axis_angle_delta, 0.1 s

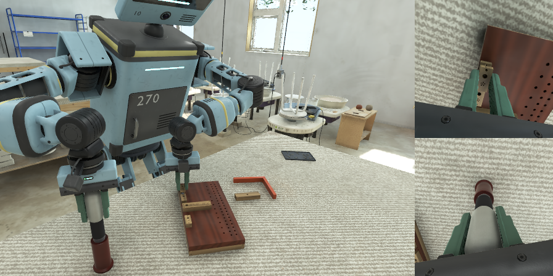R 401 -396 920, 0 0 -100, -41 -91 0, 35. L 331 -77 825, 0 0 -100, 56 83 0, 16. Base. Camera 907 -564 1303, -64 67 -37, 71 70 4

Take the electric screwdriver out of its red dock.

right position: 0.0 0.0 0.0; rotation: -0.85 0.52 0.10 0.1; gripper: 0.1
left position: 0.1 -0.1 -0.5; gripper: 0.0
